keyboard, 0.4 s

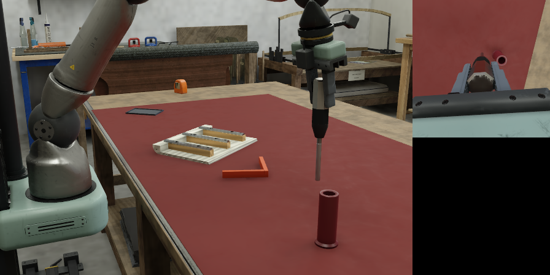R 238 204 983, 16 98 9, 49 0 -87, 33. Base. Camera 496, 0 28 96, 100 2 0

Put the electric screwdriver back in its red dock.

> d2 r14 s19 q4 x33
